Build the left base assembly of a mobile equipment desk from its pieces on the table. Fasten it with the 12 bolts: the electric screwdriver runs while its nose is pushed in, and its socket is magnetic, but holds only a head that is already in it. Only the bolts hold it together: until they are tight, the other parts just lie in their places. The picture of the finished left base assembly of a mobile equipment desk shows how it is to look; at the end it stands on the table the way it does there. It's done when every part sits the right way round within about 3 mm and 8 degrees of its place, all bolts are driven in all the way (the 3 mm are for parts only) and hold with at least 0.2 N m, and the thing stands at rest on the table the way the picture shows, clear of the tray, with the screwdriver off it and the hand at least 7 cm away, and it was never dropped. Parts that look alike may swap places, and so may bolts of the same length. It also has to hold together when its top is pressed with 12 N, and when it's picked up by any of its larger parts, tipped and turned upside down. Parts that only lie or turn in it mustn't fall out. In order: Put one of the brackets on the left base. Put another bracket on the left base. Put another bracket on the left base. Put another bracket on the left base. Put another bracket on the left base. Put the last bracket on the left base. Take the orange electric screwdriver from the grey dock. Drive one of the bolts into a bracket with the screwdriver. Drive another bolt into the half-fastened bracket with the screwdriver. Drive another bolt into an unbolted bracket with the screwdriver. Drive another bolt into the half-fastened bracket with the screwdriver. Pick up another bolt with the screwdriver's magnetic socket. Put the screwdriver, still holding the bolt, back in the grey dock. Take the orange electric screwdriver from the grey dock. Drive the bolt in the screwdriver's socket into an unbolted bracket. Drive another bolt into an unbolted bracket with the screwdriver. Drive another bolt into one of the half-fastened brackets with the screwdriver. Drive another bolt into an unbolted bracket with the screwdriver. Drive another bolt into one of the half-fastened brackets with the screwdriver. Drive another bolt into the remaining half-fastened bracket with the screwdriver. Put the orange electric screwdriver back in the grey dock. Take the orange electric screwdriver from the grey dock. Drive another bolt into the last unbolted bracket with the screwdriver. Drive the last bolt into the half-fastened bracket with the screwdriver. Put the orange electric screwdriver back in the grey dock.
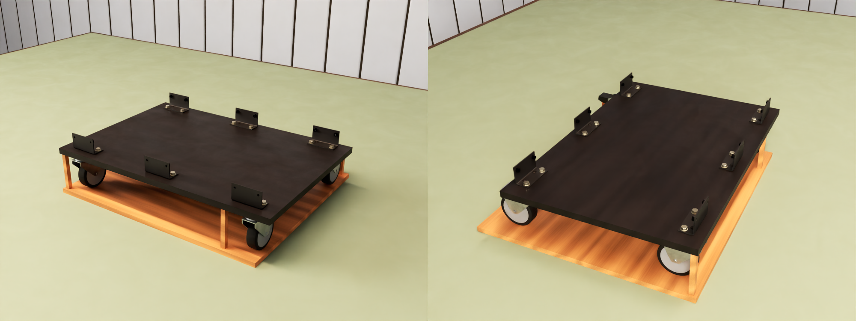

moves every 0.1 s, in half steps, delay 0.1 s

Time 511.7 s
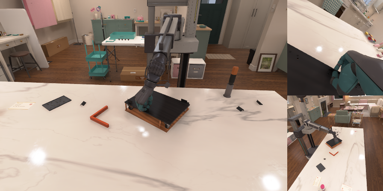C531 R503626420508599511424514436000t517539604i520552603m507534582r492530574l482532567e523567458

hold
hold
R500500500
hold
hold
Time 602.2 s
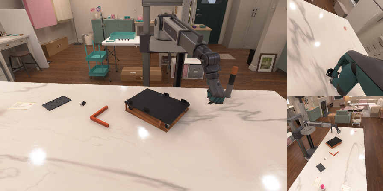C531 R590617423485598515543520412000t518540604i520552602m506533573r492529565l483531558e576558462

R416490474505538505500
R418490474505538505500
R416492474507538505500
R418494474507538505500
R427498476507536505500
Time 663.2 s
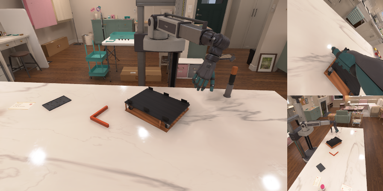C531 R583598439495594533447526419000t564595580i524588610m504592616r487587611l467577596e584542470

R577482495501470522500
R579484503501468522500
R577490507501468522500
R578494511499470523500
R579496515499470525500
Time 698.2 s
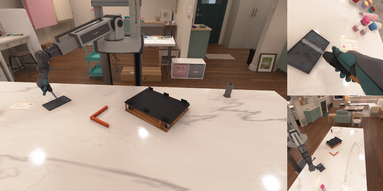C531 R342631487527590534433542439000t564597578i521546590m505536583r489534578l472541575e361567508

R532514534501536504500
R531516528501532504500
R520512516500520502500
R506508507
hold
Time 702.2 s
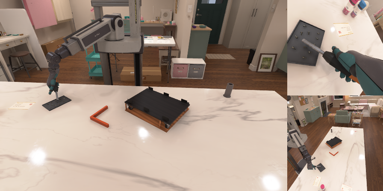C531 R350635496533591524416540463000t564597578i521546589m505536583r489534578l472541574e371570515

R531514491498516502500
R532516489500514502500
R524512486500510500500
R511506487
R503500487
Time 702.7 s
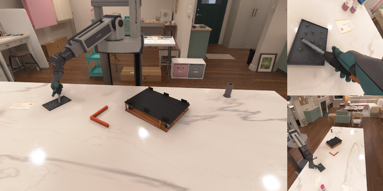C531 R357639493535592520412540473000t564597578i521546589m505536583r489534578l472541574e377573513

R502500489i500497495m500499494
R502500489
R502498489
R502498489
R502498489m500499494
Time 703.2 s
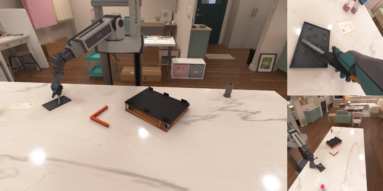C531 R358640491535591520412540473000t564597578i521545589m505536583r489534578l472541574e377574510

R511496493500510500500
R528498498500524500500
R541500501500534502500
R548500501500538500500l500499498
R547500498500538500500
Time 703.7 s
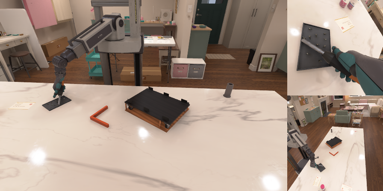C531 R363640490538592514409539487000t564597578i521545589m505536583r489534578l472541574e382574509

R544498494500538500500
R538498487500536500500m500499494
R534498480502534500500
R522498479502528500500
R510498479500516498500
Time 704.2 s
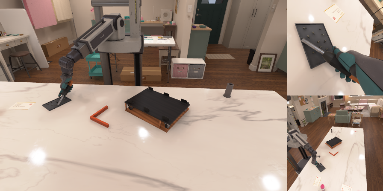C531 R375640487540592500410539519000t563597578i521545589m505536582r489534578l472541574e391573506

R497500476500506498500m500499493
R486500473
R479500472
R482498475
R487498480
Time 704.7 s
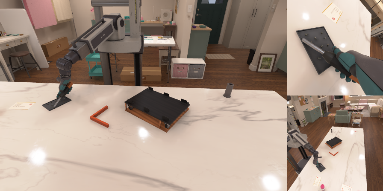C531 R374640481541591496412540527000t563598577i521545589m505536582r489534578l472541574e389574499

R491498486
R493498489
R494498493
R497498495
hold
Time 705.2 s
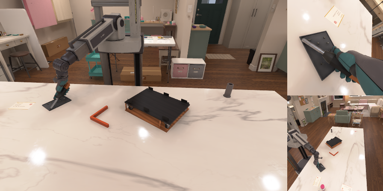C531 R371639477541591496412540527000t563598578i521545589m505536582r489534578l472541574e387574496

R500500498
hold
R499502496
R501502494
R502502491
R502504491
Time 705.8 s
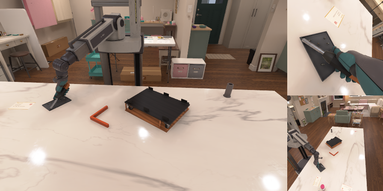C531 R371639477541591496412540526000t563598577i521545588m505536582r489534578l472541574e387574495

R502504491
R502504489
R502504489
Ri500497495
R500502492r500499495
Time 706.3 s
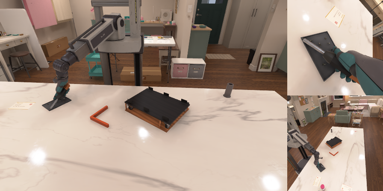C531 R371640476540591495412540527000t562599577i521545588m505535582r489534577l472541574e387575495

R500502492m500499494
Ri500498495r500499495
Ri500498495m500499494r500499494
R500498498i500498495
R501496504502500500500
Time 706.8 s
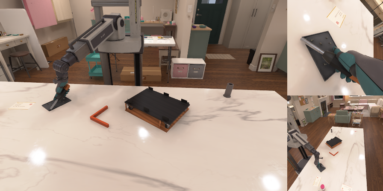C531 R372641475541591496412540526000t562598578i521543587m505535581r489533577l472541574e387575494

R499494506i500498495
R497494507
R497492507
R498490509
R495486515
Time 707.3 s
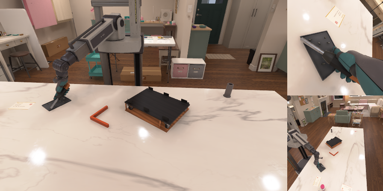C531 R371639476541591497412540527000t562598578i521543586m505535581r489533577l472541574e387574495

R493478524
R492472528
R493470530
R493474524
R496482517
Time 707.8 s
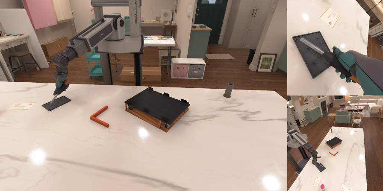C531 R370634483541591496412540526000t562598578i521543586m505535581r489533577l472541574e386569501

R498490509
hold
hold
hold
hold
hold
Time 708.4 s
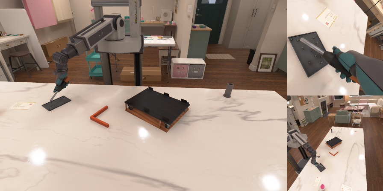C531 R369631486541591497412540527000t562598578i521543586m505535581r489533577l472541574e386567504

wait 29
B500504500
B500514500
B500528499
B500541499
B499549499
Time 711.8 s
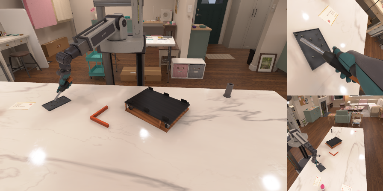C531 R377631485541591497413540527000t562598578i521543586m505535581r489533577l472541574e392567503

B499553498
B500551498
B500545499
B500535499
B500520499
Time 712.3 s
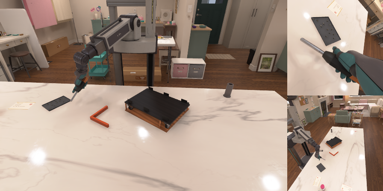C531 R404631483541591496412540527000t562598578i521543586m505535581r489533577l472541574e418567502

hold
hold
hold
hold
hold
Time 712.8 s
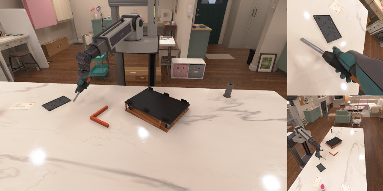C531 R406631483541591496413540527000t562598578i521543586m505535581r489533577l472541574e423567501

hold
hold
hold
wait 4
R500498498500502500500
R500496498500504500500
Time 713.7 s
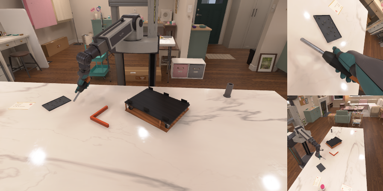C531 R406631483541591496413540527000t562598578i521543586m505535581r489533577l472541574e423567501

R501494496500508500500
R506492492500514500500
R510492490500520502500
R509494486500520502500
R510494481502524500500
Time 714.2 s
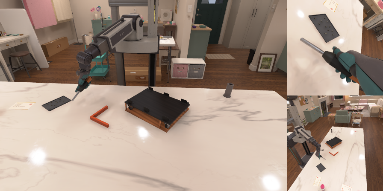C531 R408630481540591491417540538000t562598578i521543586m505535581r489533577l472541574e424566499

R511496475502532500500
R507496470502536500500
R504496464500538500500
R499498461500538500500
R495500462502538498500
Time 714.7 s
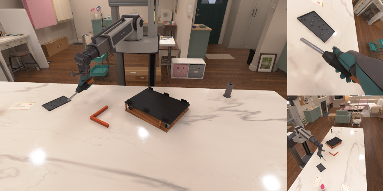C531 R410629473536591480433540563000t562598578i521543586m505535581r489533577l472541574e424565491

R491502461502536498500
R491504459500536500500
R488504456500538500500
R483504455500538500500
R479506453502538498500i500498495
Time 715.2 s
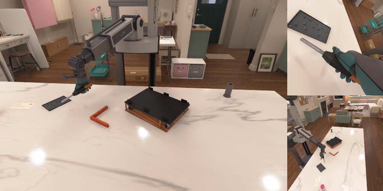C531 R406631461526591468463540584000t562598578i521543586m505535581r489533577l472541574e417567476

R477508454502536498500
R477508452500536500500
R478506450500538500500
R482504457500534500500l501499498
R484504467500526500500
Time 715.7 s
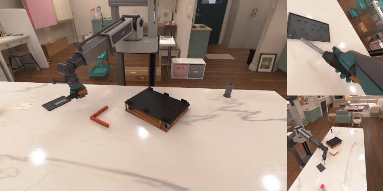C531 R400633447515591462495540592000t562598578i521543586m505535581r489533577l472541574e409570463

R488504474500520500500
R488502474500520500500i500498495l500499498
R488504476500520500500i500498495m500499494
R489508480500516500500
R491508486500512500500
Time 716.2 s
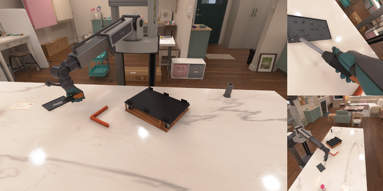C531 R397634441509591460511540591000t563597579i521542586m505534581r489533577l472540573e405571458

Ri500498495m500499494l500499498
R498500500
hold
hold
hold
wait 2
